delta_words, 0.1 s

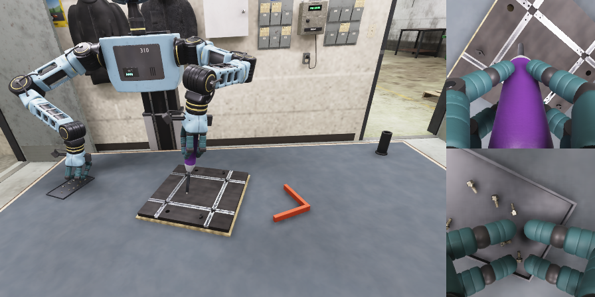R -630 538 818, -19 98 -2, -8 0 100, 5, tips 19 -11 109, 19 11 109, -19 11 109, -19 -11 109. L -113 334 625, -21 98 2, -34 -10 93, 10, tips 20 13 129, 19 -13 129, -19 -9 129, -19 10 129. Base. Camera 548, -2 46 89, 100 5 0

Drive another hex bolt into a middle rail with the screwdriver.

R right 0 tipaway 0 close 1t500501500i500500500m500500500r500500500 L right 46 down 5 near 13 tipnear 2 cw 12 tipright 8 close 10t499488495i501519491m500516491r500483491 B500500500
